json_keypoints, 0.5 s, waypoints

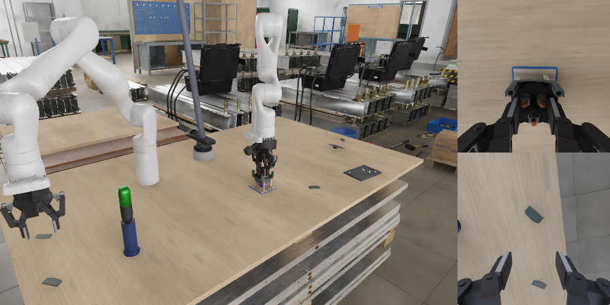R 395 -782 151, 0 0 -100, -20 -98 0, 57. L 405 7 84, 1 -1 -100, -100 4 -1, 37. Camera 1218 -855 645, -71 59 -38, 64 77 1
{"right": {"points": [394.9, -781.4, 270.6, 402.3, -743.9, 150.5, 387.2, -819.6, 150.7]}, "left": {"points": [404.2, 8.3, 203.9, 376.9, 8.2, 83.6, 433.8, 5.7, 84.2]}}

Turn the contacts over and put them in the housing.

{"right": {"points": [395.2, -781.2, 269.9, 402.6, -743.6, 149.8, 387.5, -819.4, 150.0]}, "left": {"points": [403.2, 10.1, 201.9, 380.2, 9.3, 81.8, 427.4, 7.2, 82.0]}}
